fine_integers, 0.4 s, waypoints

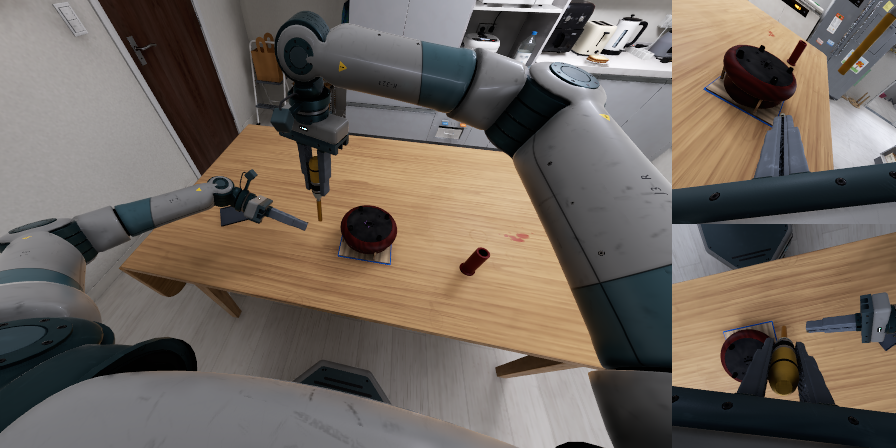R 507 139 1089, 1 0 -100, 35 94 0, 29. L 538 207 887, 0 -92 -39, -76 -25 59, 2. Base. Camera 130 18 1439, 61 12 -78, 20 -98 0
50689,13901,108940,5496,30849,-26,2942,53847,20716,88669,18293,-8467,5676,176,0,0,0

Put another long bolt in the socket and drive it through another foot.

50696,13898,109011,5499,30841,-29,1943,51043,15376,90792,13558,-12551,10926,22,4,-1,-3
